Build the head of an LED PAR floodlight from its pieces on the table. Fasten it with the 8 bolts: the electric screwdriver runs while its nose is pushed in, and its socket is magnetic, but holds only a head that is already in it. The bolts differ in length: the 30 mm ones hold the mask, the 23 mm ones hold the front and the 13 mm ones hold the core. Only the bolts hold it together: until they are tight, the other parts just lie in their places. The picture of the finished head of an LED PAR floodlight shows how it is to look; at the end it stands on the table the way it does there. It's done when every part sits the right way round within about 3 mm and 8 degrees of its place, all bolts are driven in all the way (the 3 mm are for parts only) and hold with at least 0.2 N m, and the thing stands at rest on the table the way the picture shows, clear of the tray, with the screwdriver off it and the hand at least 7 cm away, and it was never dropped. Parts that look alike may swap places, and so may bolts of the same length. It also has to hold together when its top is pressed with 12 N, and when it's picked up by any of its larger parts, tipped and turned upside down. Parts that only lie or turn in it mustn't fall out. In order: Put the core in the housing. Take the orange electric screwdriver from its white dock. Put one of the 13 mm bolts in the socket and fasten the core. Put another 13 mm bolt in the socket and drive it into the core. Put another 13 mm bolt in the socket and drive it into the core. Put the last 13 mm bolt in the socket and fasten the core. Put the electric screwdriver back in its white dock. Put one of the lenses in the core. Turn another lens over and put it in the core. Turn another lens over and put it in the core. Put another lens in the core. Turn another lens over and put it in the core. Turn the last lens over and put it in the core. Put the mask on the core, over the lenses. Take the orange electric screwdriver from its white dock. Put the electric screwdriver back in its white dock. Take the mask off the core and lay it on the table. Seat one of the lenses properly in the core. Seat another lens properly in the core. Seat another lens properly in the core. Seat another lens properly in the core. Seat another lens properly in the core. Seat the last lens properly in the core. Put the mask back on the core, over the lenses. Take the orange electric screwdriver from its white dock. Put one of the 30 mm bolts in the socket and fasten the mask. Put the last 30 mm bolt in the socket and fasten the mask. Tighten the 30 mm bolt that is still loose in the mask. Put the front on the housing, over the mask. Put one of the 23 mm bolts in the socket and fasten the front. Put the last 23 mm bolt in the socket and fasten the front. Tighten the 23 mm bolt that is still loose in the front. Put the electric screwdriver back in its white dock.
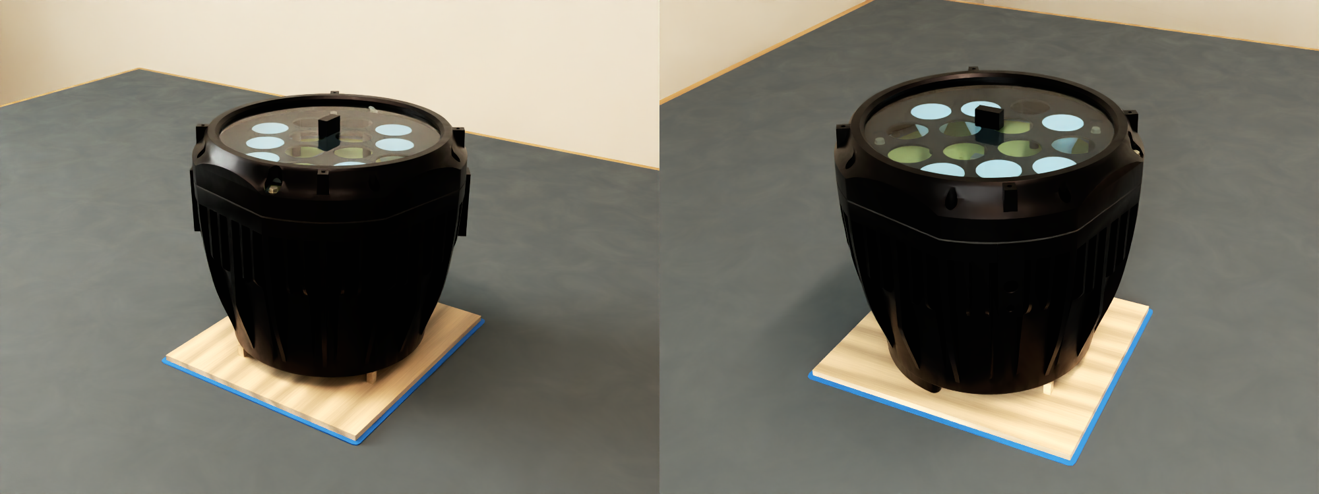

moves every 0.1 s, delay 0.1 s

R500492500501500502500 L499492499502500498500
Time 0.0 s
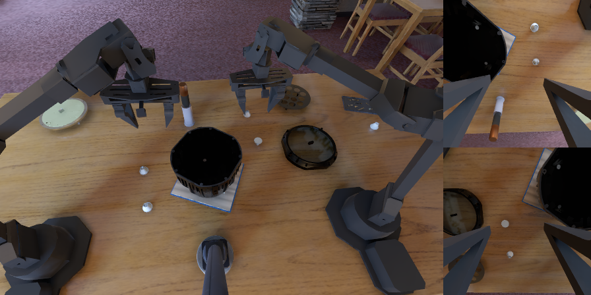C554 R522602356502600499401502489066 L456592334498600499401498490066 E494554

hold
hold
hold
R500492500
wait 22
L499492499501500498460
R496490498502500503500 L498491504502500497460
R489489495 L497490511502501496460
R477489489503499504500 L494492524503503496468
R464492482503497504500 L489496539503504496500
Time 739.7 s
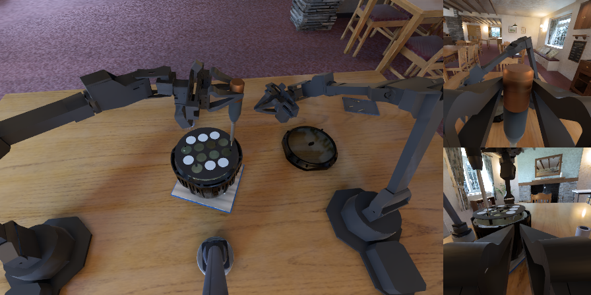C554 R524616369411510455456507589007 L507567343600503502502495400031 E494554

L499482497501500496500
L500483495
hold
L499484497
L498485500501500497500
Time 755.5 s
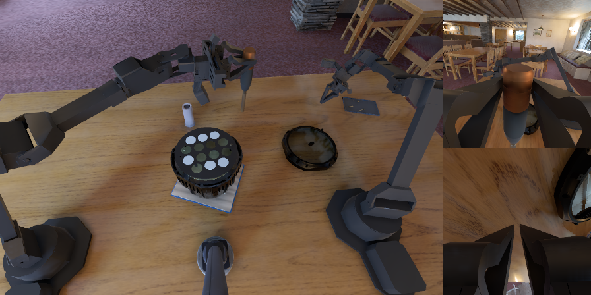C554 R607648418462592492462476411007 L515565370597502526526494404030 E494554

R578495519518469482500
R579493517515469481500
R578491514513470481500
R573489511510472481500
R568490508508475483500
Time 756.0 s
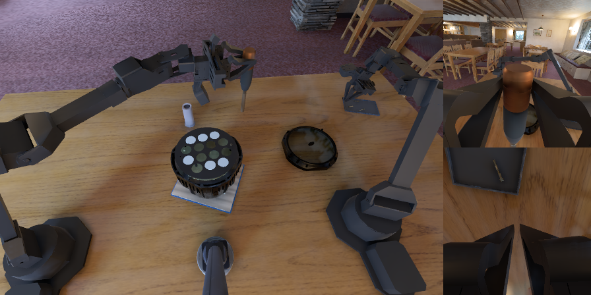C554 R636649423486599499503499400007 L515565370597502526526494404030 E494554

R561494505506477484500
R551501503504481487500
R539510501503486490500
R526516500502491493500
R516516500
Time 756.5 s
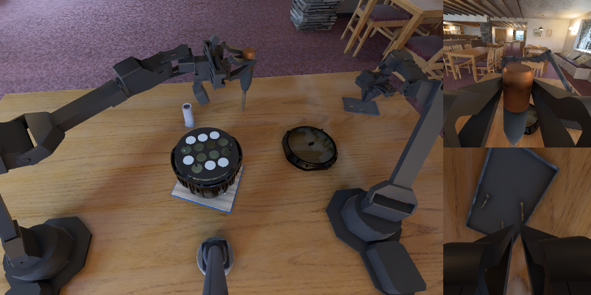C554 R657653424504600502532501405007 L515565370597502526526494404030 E494554

R509515499
R507509500
R506503501
hold
hold
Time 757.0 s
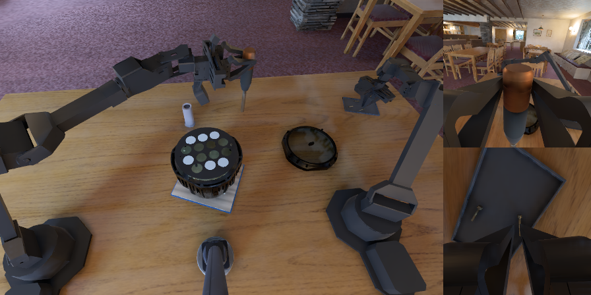C554 R659659423505600502534500406007 L515565370597502526526494404030 E494554

R504495501
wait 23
R504496500
R505498500
R505500499
R505501498
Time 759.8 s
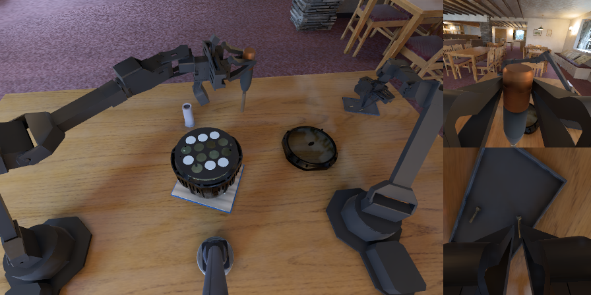C554 R659659423505600502534500406007 L515565370597502526526494404030 E494554

R505503499
R504503500
R504503500
R504502500
hold
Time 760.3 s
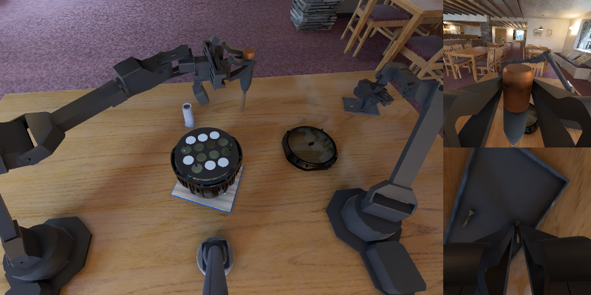C554 R660663423505600502534500406007 L515565370597502526526494404030 E494554

hold
R504496501
R504495501501500500493
hold
hold
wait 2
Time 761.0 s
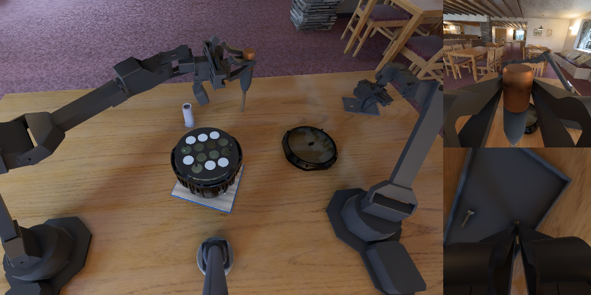C554 R660663423505600502534500406001 L515565370597502526526494404030 E494554

R504495501
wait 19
R504489502502500499500
R505478505504500499500
R502468506505501499500
R495461508505503500500
R483457508506507503500
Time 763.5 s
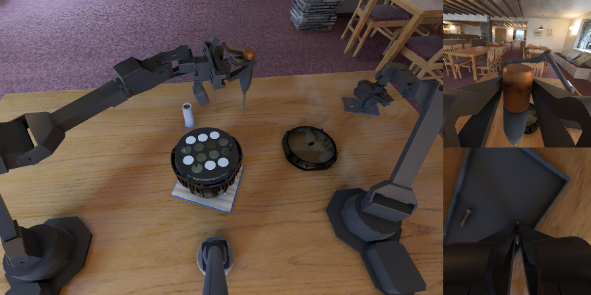C554 R659662422505600501534499406002 L515565371597503526526494404030 E494554

R468458507505513506500
R453463507503516509500
R442469506501519512500
R436473504500521514500
R430473501498523515500
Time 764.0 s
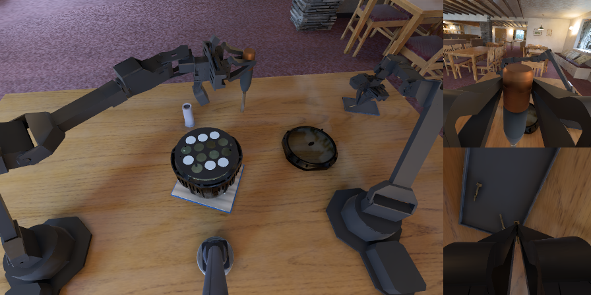C554 R648655423495600500516501401002 L515565371597503526526494404030 E494554

R426472498496525516500
R422471495494526517500
R421471492491526517500
R423472490489526517500
R424475487487526516500
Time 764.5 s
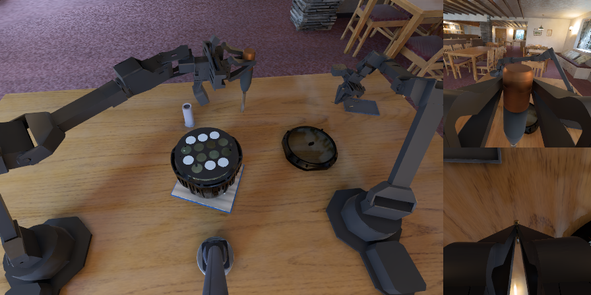C554 R618651421471595494477487404002 L515565371597503526526494404030 E494554

R425478485485525516500
R424480482483525515500
R424482479480525515500
R424481476477525514500
R425479474475525513500
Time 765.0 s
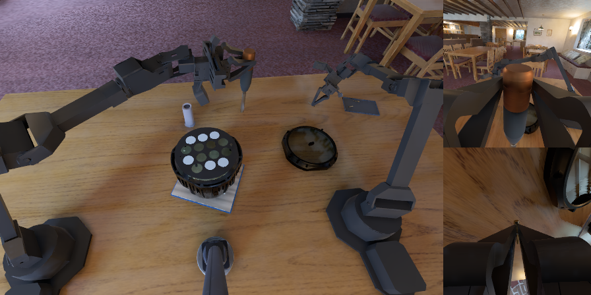C554 R592650414451586485451459423002 L515565371597503526526494404030 E494554

R428477473473524512500
R434476473474522510500
R438475472472521509500
R439473470470520508500
R438471467466520507500
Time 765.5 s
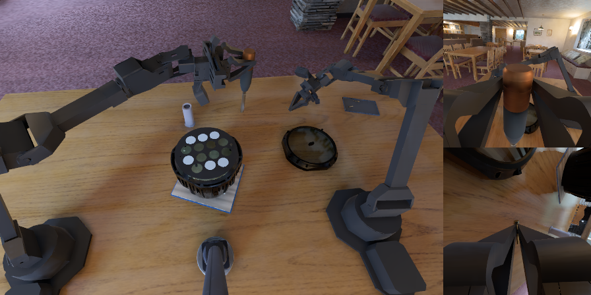C554 R563647402432567472439426472002 L515565371597503526526494404030 E494554

R438470464464520506500
R440469463462519505500
R444468463461518504500
R447467464460516503500
R450467464460515501500
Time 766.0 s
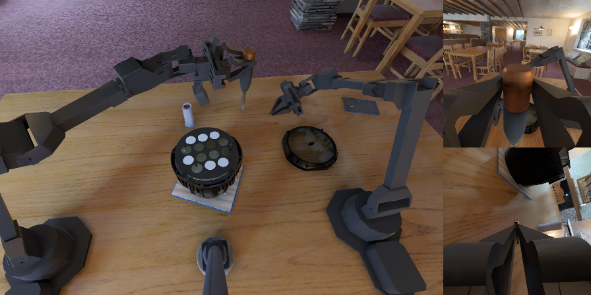C554 R543642390421548463441424527002 L515565371597503526526494404030 E494554

R453467464459513500500
R456468463459512499500
R460469464459510499500
R463469465459509498500
R466470467462507498500
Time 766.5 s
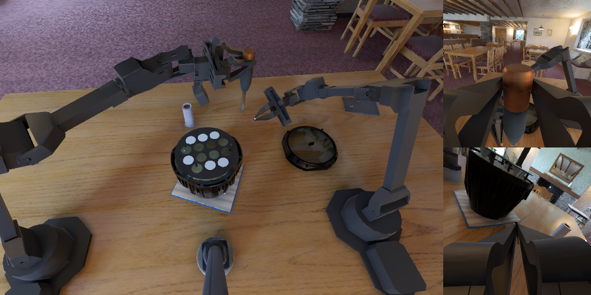C554 R524635374413524456450464579002 L515565371597503526526494404030 E494554

R469471471469506499500
R473472476477504500500
R477471482485503500500
R483471488491502501500
R489471493
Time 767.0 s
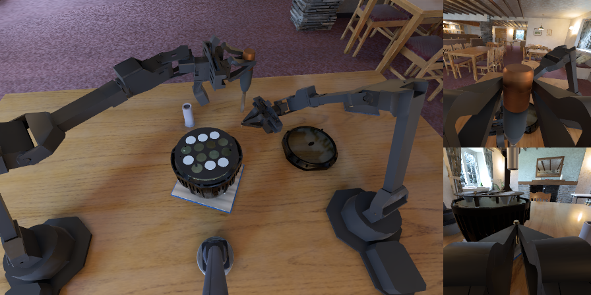C554 R513629364411510456455501590002 L515566371597503526526494404030 E494554

R494474496
R497476498
R498479498
hold
hold
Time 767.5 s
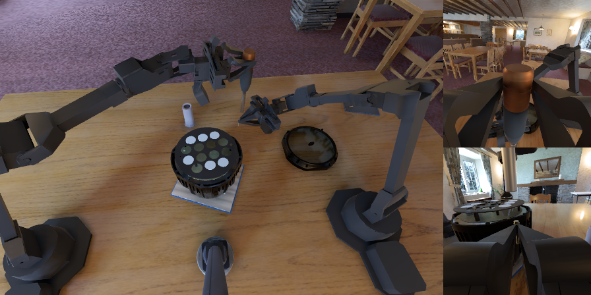C554 R511625363411508456456504590002 L515566371597503526526494404030 E494554

hold
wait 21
R499484498
R500478500
R502471502
R503467502
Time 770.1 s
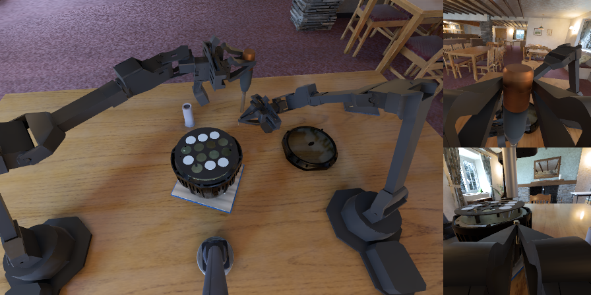C554 R511624363411508456456505590002 L515566371597503526526494404030 E494554

R504465502
R504468503
R503472503
R502475503
R502477503
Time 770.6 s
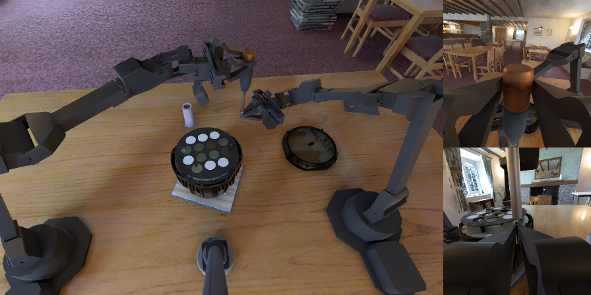C554 R512618363411508456456505590002 L515566371597503526526494404030 E494554

R502478503503501503500
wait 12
R502480504
R503479504
R504478505 L495482499
R505478505 L496485500
